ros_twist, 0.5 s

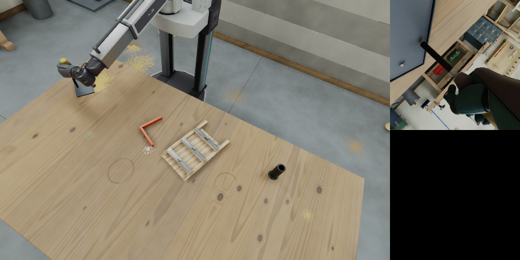R 632 -257 123, -70 -70 -13, 71 -66 -23, 0, tips 36 64 102, 19 31 74, 5 29 74, -8 26 68, -20 28 67. Base. Camera 1118 742 943, -50 -21 -84, -49 87 7

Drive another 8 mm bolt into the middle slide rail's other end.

twist: {linear: {x: 0.000, y: 0.002, z: -0.004}, angular: {x: 0.00, y: 0.00, z: 0.00}}
gripper: {position: 0.000}
thumb: {thumb_x: 0.000, thumb_y: 0.000, thumb_z: 0.000}
index: {index_x: 0.000, index_y: 0.000, index_z: 0.000}
middle: {middle_x: 0.000, middle_y: 0.000, middle_z: 0.000}
ring: {ring_x: 0.000, ring_y: 0.000, ring_z: 0.000}
little: {little_x: 0.000, little_y: 0.000, little_z: 0.000}
cmd_vel: {linear: {x: 0.000, y: 0.000}, angular: {z: 0.000}}
